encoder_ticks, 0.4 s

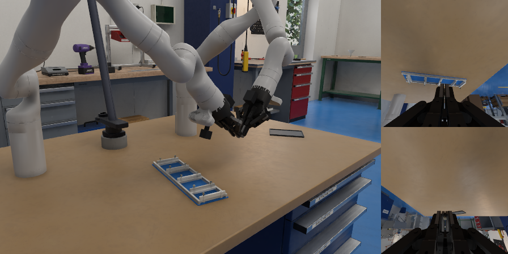R joints 7 55 -48 94 -1 16 61, 472 167 135, 0 71 -71, -100 0 0, 14. L joints -43 47 -51 110 -5 38 96, 470 215 129, 0 -61 -79, 100 0 0, 2. Camera 1093 -584 408, -71 65 -26, 67 74 1
2122,2669,1502,3119,2033,2230,2742,14,1556,2582,1465,3298,1992,2482,3141,2

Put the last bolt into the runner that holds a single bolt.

2125,2671,1503,3118,2033,2228,2742,0,1556,2582,1465,3298,1992,2482,3141,0
